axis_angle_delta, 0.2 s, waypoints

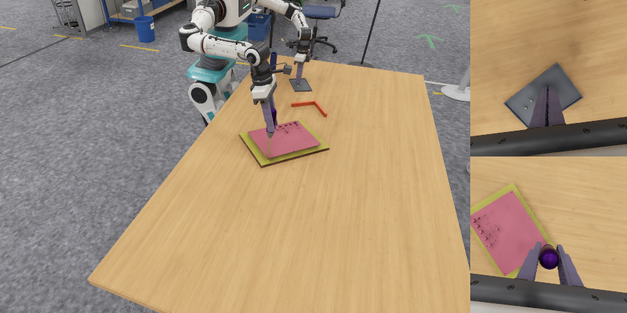R 468 -651 175, 26 0 -96, 0 -100 0, 32. L 447 59 15, 0 0 -100, 8 100 0, 2. Base. Camera 647 -1538 783, -26 72 -64, 94 34 0

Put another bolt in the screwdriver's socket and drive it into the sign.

right position: 0.0 0.0 -0.2; rotation: -0.03 0.98 0.18 0.3; gripper: 0.0
left position: 0.0 0.0 -0.1; rotation: -0.01 -0.94 -0.33 0.1; gripper: 0.3
base: 0.0 0.0 0.0
